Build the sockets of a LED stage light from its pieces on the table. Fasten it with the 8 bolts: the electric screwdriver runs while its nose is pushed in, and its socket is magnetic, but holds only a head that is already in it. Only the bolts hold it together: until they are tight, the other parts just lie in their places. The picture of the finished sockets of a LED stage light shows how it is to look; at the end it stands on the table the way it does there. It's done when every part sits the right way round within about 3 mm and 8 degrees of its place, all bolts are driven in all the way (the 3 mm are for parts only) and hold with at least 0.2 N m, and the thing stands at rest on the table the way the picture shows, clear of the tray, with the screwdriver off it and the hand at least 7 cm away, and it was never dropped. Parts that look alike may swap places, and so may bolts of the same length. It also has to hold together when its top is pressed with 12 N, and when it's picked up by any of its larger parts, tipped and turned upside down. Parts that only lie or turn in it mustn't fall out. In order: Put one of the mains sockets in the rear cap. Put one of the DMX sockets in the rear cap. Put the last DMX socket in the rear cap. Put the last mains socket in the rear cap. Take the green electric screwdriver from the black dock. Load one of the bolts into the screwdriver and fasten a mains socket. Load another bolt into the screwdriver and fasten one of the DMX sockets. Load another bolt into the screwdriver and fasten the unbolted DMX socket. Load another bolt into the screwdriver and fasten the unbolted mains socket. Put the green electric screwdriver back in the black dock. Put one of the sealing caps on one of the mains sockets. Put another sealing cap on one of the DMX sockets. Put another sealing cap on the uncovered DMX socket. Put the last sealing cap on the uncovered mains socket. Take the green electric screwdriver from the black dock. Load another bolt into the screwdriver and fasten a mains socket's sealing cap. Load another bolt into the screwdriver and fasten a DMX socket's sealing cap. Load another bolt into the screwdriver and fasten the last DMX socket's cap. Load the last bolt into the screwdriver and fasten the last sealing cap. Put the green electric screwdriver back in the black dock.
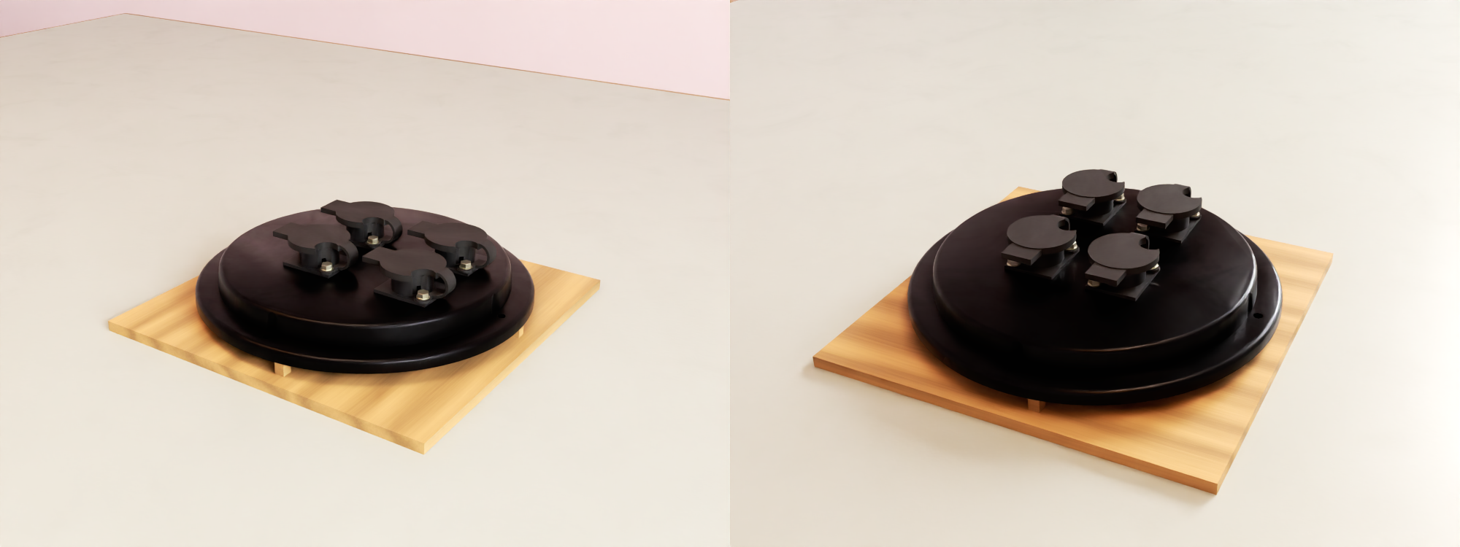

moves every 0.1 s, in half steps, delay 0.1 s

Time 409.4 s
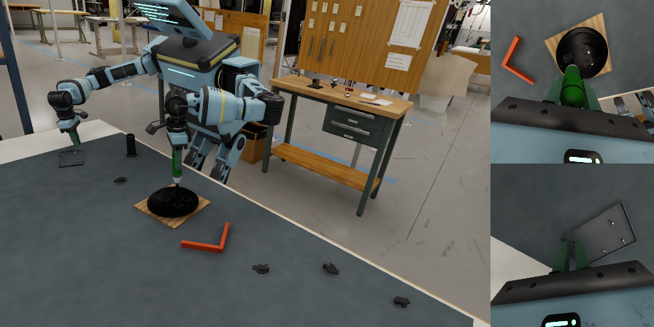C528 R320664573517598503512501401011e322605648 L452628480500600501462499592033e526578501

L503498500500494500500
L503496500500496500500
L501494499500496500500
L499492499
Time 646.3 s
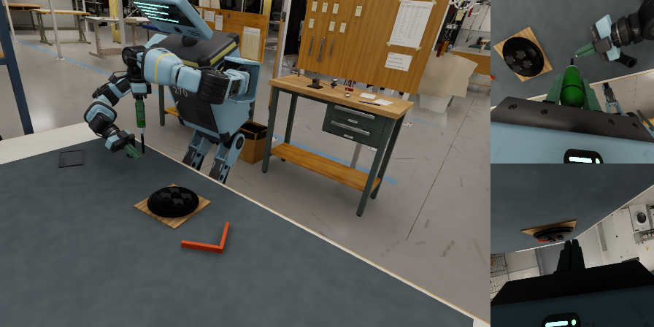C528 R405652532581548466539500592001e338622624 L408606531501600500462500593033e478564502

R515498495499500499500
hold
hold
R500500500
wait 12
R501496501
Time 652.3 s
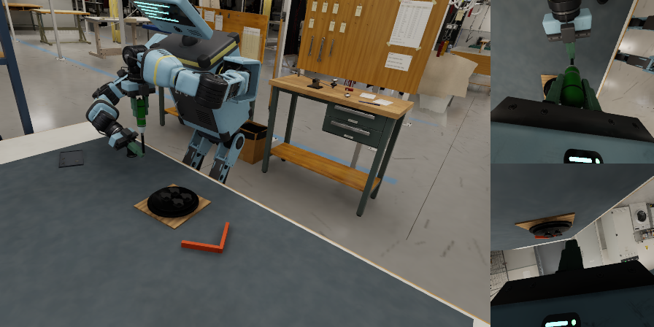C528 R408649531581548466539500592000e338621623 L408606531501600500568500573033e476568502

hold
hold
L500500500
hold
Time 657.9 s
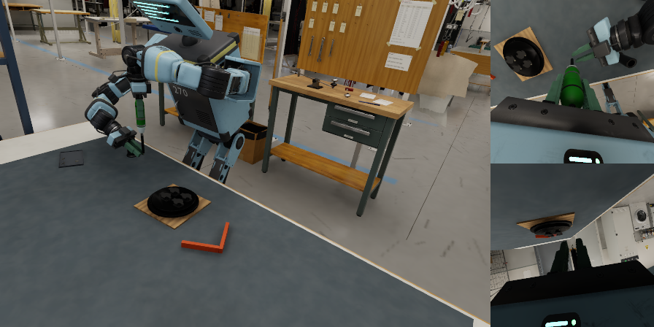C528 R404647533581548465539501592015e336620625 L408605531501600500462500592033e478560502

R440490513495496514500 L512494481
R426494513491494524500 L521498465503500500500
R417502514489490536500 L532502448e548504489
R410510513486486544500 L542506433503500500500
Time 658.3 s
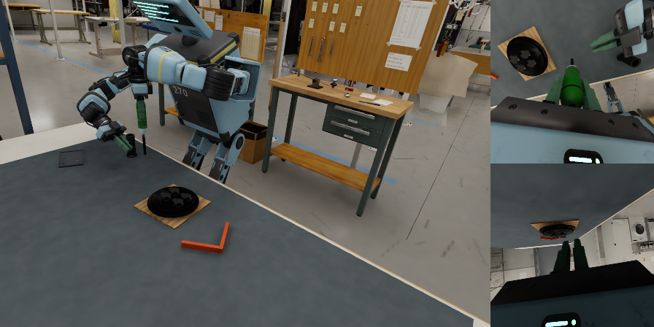C528 R388646536572560466533513593009e330614630 L412605523501600502462499592033e485561501

R403518511484482553500 L549508423503500500500
R399520510486480557500e473452508 L553508418503500500500
R399522510489478560500 L556510418504500498500
R397520509491476560500 L556510418504500498500e558510499
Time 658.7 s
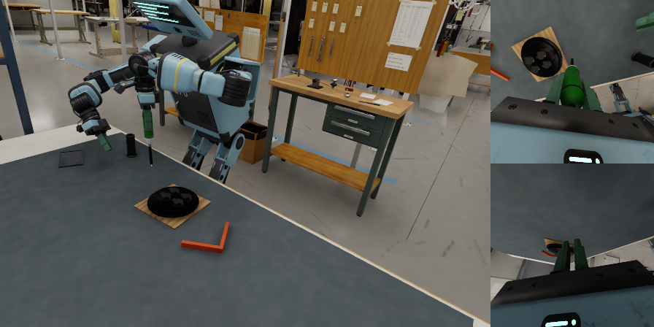C528 R366650538547582467509533594009e324604632 L424608505501600505462496592033e499565499

R393518508494474560500 L553510418504500498500
R391516509496472558500 L549508420
R393518510498472558500 L548512424501500499500
R394518512504472558500e493470499 L542514433503500500500
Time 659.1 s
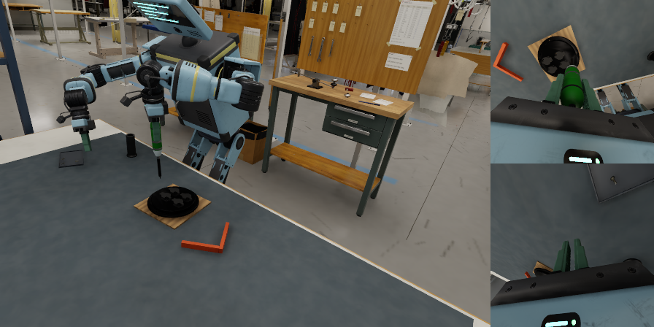C528 R342654540514594470474532591009e322598633 L435610488502600507462494592033e508568499

R396516510507470558500 L534520447
R401516507508472553500 L525526461501500499500
R413522507508476545500 L516528477
R429524506507482536500 L508524488
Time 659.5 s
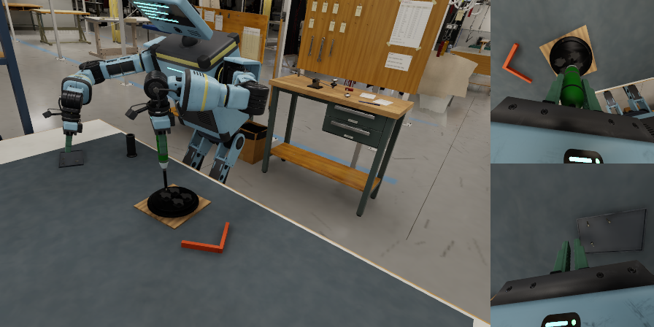C528 R321658542481595475446511583009e321594632 L441616479503600509462493592033e512571499

R452524505507488525500 L501518496
R473522503505492515500 L499510499
R487520502502496507500e501500496
R497514500 Le500492500
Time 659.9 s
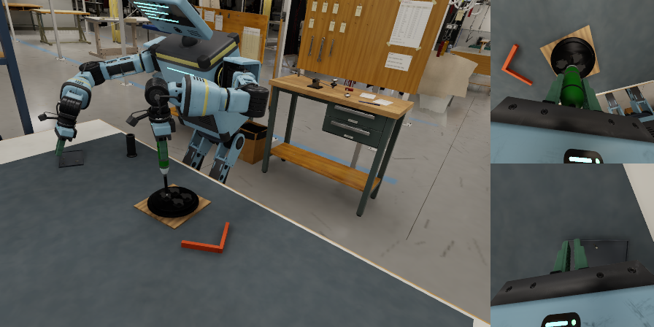C528 R313663543470593477439500579009e321595630 L441619478503600509462493592033e512572499

R500504500499500501500
hold
R501500501
L500498500
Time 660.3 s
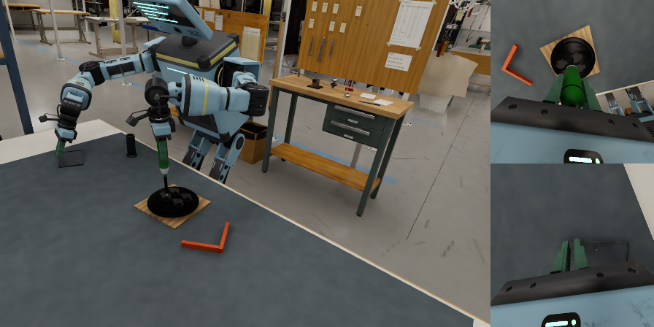C528 R313664543470592476439500579009e321595630 L441619478503600509462493592033e512571499

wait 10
L500500500
L500502500
L500504500
L500504500
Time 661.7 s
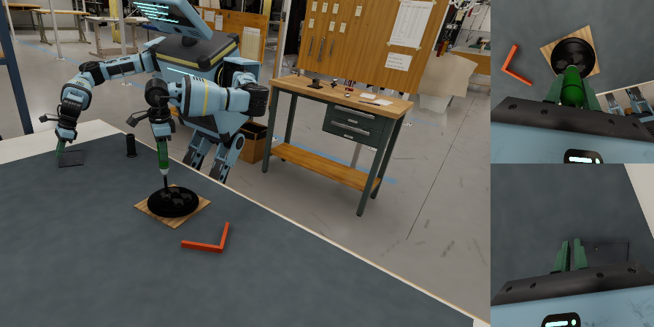C528 R313664543470592476439501579009e321595630 L441620478503600509462493592033e512571499

L500504500
L501504499
L500504497
L499504499
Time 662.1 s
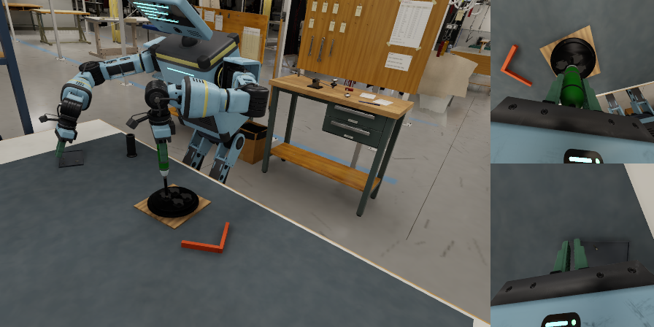C528 R313664543470592476439501579009e321595630 L441621477503600509462493592033e512572499

L500504500
L500502500
L500502500
L500504500
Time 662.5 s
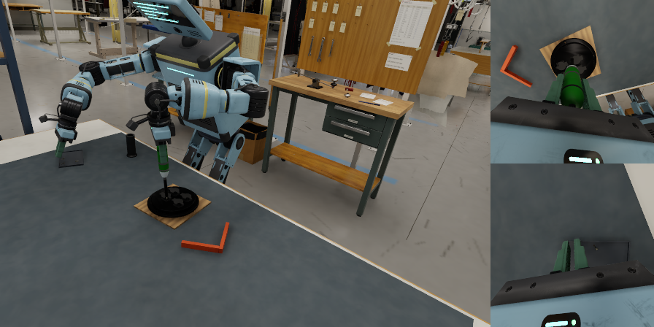C528 R313664543470592476439501579009e321595630 L441622477503600509462493592033e512572499

L500504500
L500504500
L499504499
L499504499
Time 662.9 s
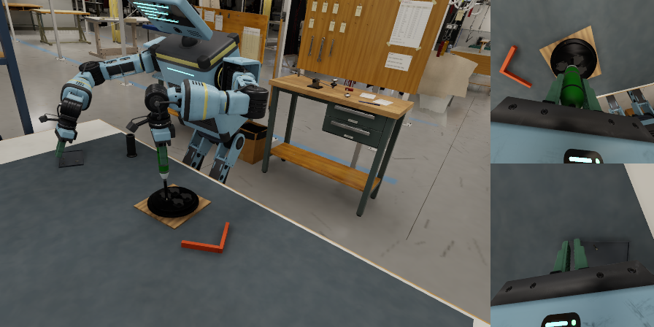C528 R313664543470592476439501579009e321595630 L441624477503600509462493592033e512573499

L500502500
L500502500
L500504500
L500504500
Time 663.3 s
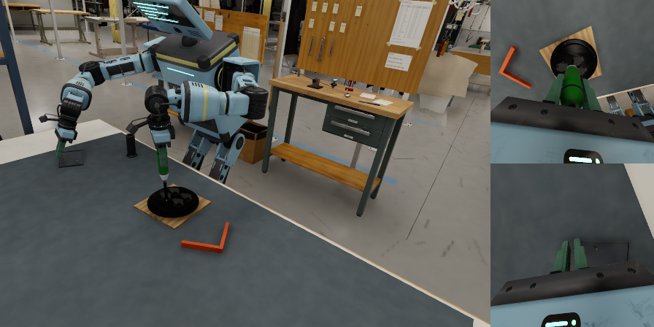C528 R313664543470592476439501579009e321595630 L441625477503600509462493592033e511574499

L500504500
L499504499
L500504497
L501498501
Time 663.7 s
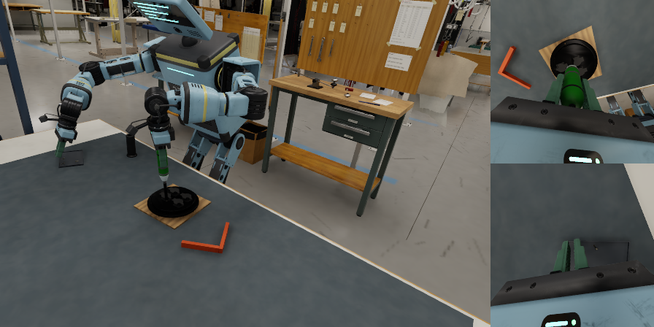C528 R313664543470592476439501579009e321595630 L440626477503600509462492592033e511574499

L501498501
hold
hold
hold
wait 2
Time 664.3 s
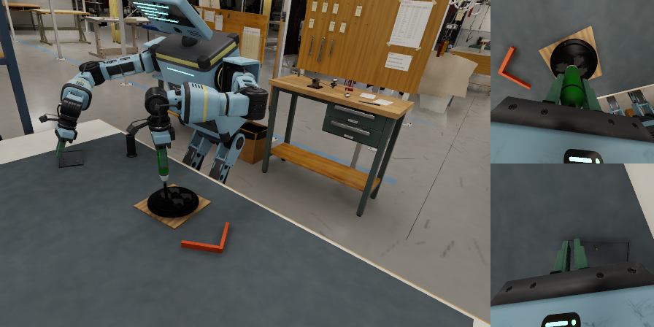C528 R313664543470592476439501579009e321595630 L441626477503600509462493592033e512574499

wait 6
L500498503497500500500
L500498508494500500500
L503496511493500502500
L503498511493500502500
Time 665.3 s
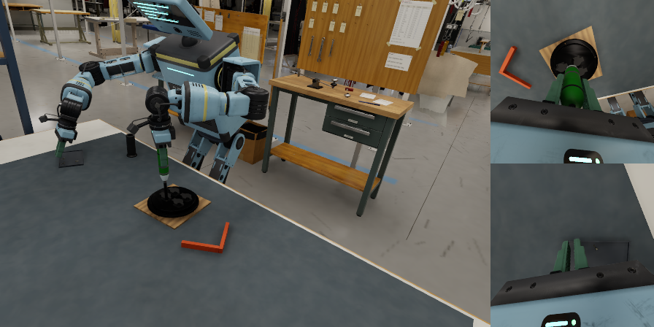C528 R313664543470592476439501579009e321595630 L441626479502600505462496592033e513574499

L503498508493500502500
L502498507493500502500
hold
L501498499497500500500
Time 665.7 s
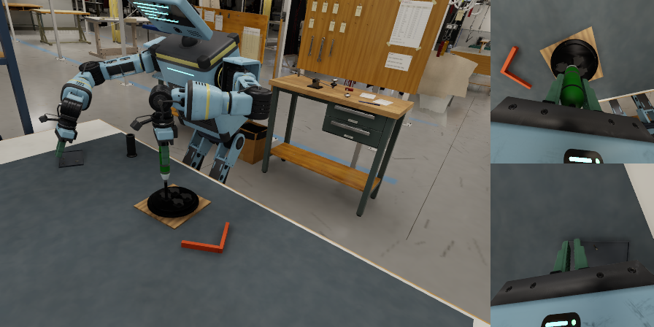C528 R313664543470592476439501579009e321595630 L441625480501600501462499593033e515574500

L501500501
L503500506
L503500508
hold
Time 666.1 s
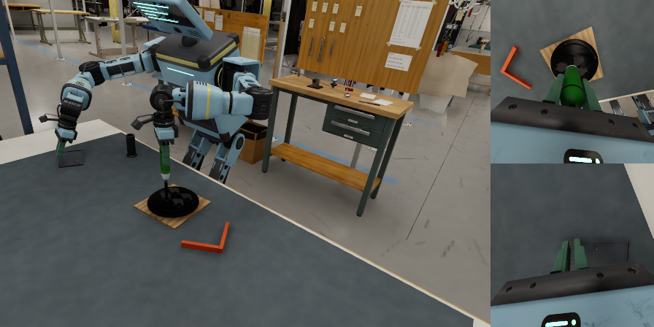C528 R313664543470592476439501579009e321595630 L442625481500600500462500593033e516574500

L499500501
L493500499
L490498499
L494498500
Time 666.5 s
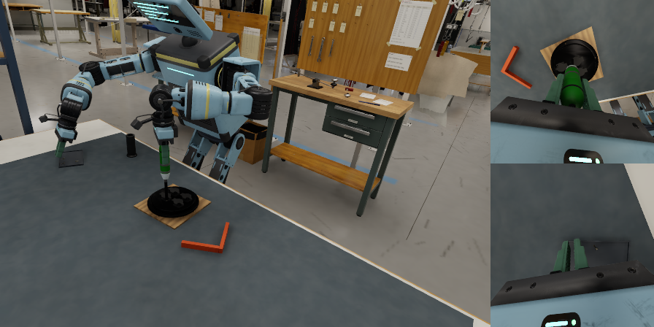C528 R313664543470592476439501579009e321595630 L441625481502600500462500593033e515574500

L500498500
L504498498
L504498498
hold
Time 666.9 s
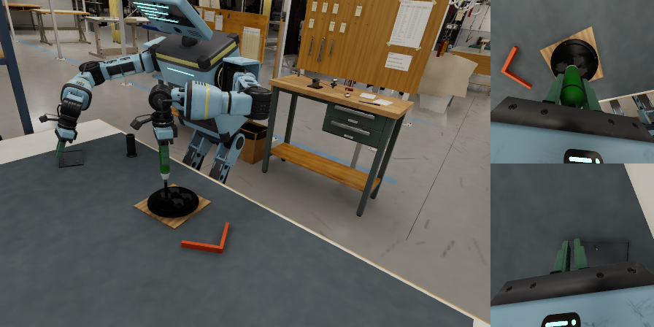C528 R313664543470592476439501579009e321595630 L441625481501600501462500593033e515574500

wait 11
L500502500
L500504500
L501506501
L501508501
L501510501
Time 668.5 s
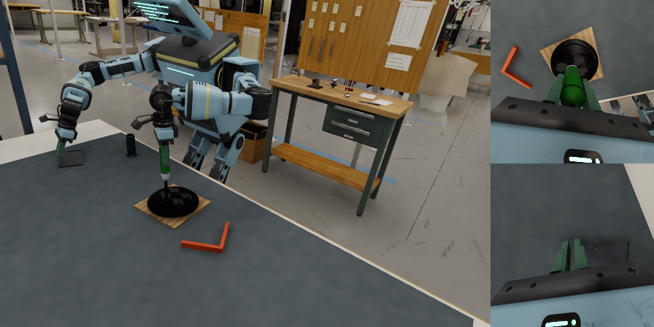C528 R313664543470592476439501579009e321595630 L441626481501600500462500593033e516574500

L501512501
hold
hold
L500508500
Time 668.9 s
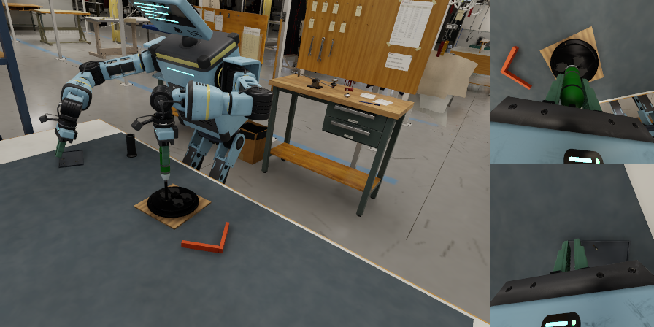C528 R313664543470592476439501579009e321595630 L441626481501600500462500593033e516574500

hold
L501510499
hold
hold
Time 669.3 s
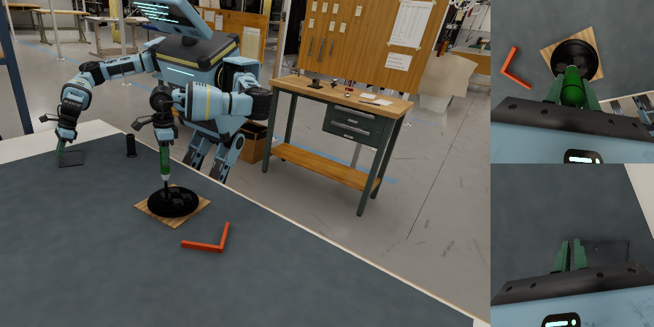C528 R313664543470592476439501579009e321595630 L441626481501600500462500593033e516574500

L500508500
L500510500
hold
hold
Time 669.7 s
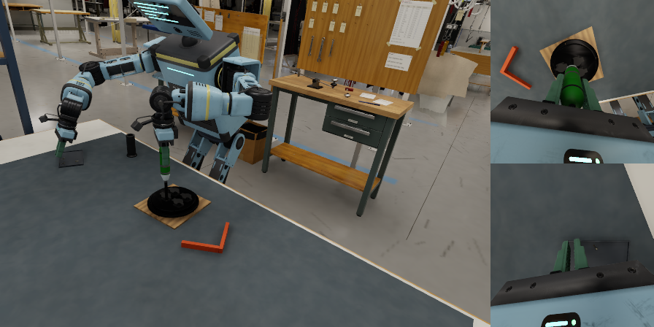C528 R313664543470592476439501579009e321595630 L441627481501600500462500593033e516574500

hold
L500508500
hold
hold
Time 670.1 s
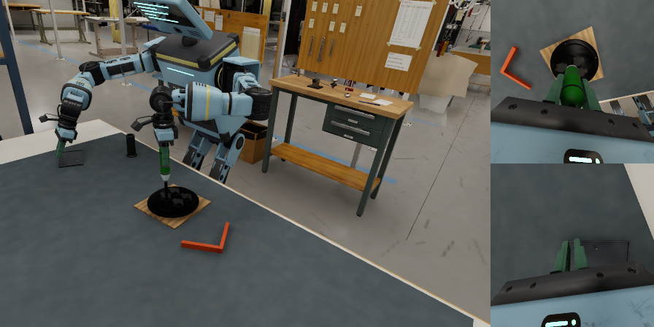C528 R313664543470592476439501579009e321595630 L441627481501600500462500593033e515574500

L501508499
hold
L500510500
hold
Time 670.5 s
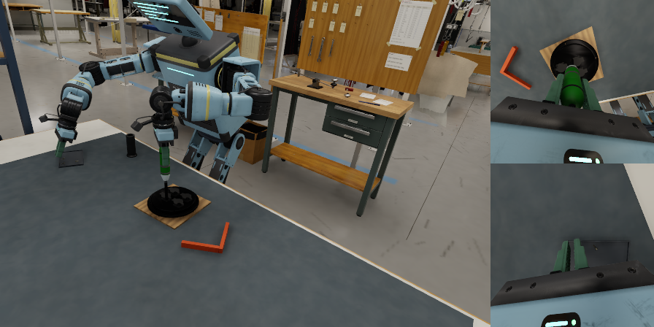C528 R313664543470592476439501579009e321595630 L441627481501600501462500593033e515574500

L501510501
hold
hold
hold
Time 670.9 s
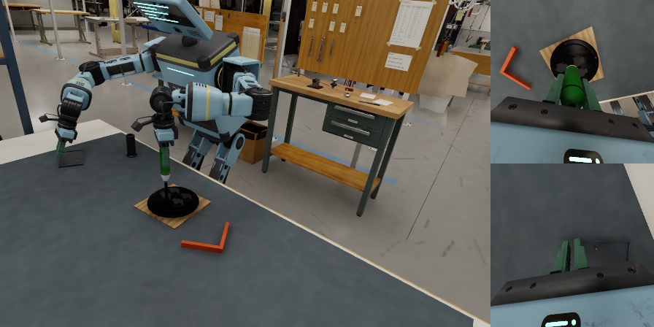C528 R313664543470592476439501579009e321595630 L441627481501600500462500593033e516575500

L501510501
hold
L503510500
hold
